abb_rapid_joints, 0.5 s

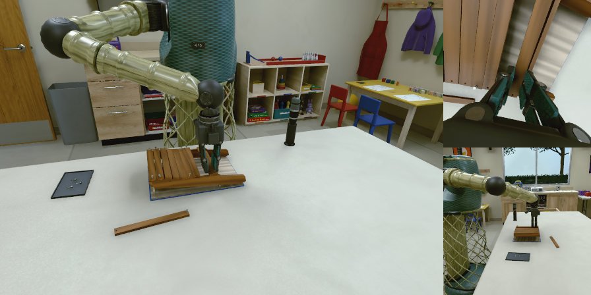R joints 84 25 76 99 81 74 64, 701 32 76, 0 0 -100, -21 98 0, 20. Torso joints 718. Base. Camera 1463 4 517, -89 8 -45, 8 100 2
MoveAbsJ [83.5,24.7,75.8,98.6,81.5,74.1,63.7], vmax, fine, tool0;
g_MoveTo 20.2;
Set_torso [718.3];
Set_base [0.0,0.0,0.0];

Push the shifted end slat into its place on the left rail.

MoveAbsJ [83.5,24.7,75.8,98.5,81.6,74.2,63.5], vmax, fine, tool0;
g_MoveTo 0.0;
